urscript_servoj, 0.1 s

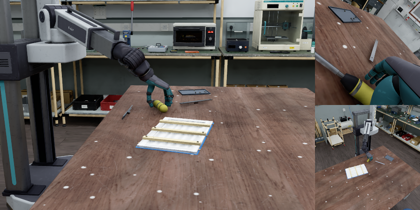R joints 42 75 137 38 -64 -81, 588 -334 783, 0 1 -100, 91 42 1, 55, tips 15 13 122, 21 83 123, 4 83 123, -12 84 120, -28 85 106. Torso joints 645. Base. Camera 702 -1774 1165, -8 96 -26, 100 8 0
servoj([0.7285, 1.3053, 0.137, 0.6699, -1.1209, -1.4058])
rq_move(103)
set_thumb([0.015, 0.013, 0.122])
set_index([0.021, 0.083, 0.123])
set_middle([0.004, 0.083, 0.123])
set_ring([-0.012, 0.084, 0.120])
set_little([-0.028, 0.085, 0.106])
set_torso([0.645])
set_base([0.000, 0.000, 0.0000])

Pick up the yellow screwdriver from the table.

servoj([0.7272, 1.3015, 0.137, 0.6701, -1.1168, -1.4086])
set_thumb([0.015, 0.012, 0.122])
set_middle([0.004, 0.082, 0.123])
set_base([0.000, 0.000, -0.0001])
